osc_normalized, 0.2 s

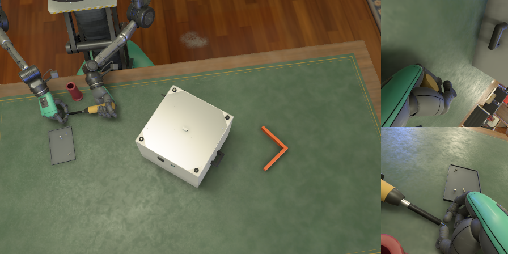R 470 -124 -5, 3 41 -91, 100 -7 0, 1, tips 18 36 105, 19 59 107, 7 45 63, -10 43 56, -22 42 51. L 545 60 69, 99 -1 17, -16 -36 92, 0, tips 36 -63 103, 20 -36 70, 5 -34 70, -9 -33 63, -22 -32 60. Base. Camera 1095 311 1296, -36 5 -93, 14 99 0

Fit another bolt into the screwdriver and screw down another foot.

[0.001, -0.003, 0.005, 0.000, 0.000, 0.000, 0.90, 0.000, 0.000, 0.000, 0.000, 0.000, 0.000, 0.000, 0.000, 0.000, 0.000, 0.000, 0.000, 0.000, 0.000, 0.000, 0.000, 0.000, 0.000, 0.000, 0.000, 0.000, 1.00, 0.000, 0.000, 0.000, 0.000, 0.000, 0.000, 0.000, 0.000, 0.000, 0.000, 0.000, 0.000, 0.000, 0.000, 0.000, 0.000, 0.000, 0.000]
